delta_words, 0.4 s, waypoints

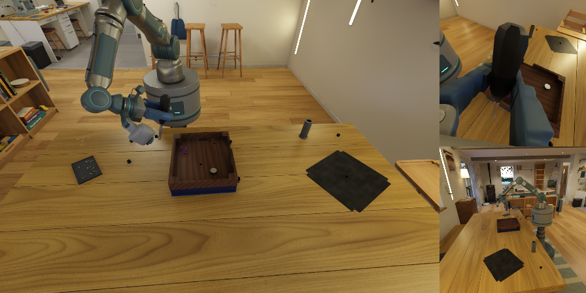R -192 441 669, 74 51 45, 43 15 -89, 31. Base. Camera 1467, 1 67 75, 100 -2 0

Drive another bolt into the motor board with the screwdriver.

R right 62 down 16 near 1 tipnear 1 cw 7 tipright 12 close 31
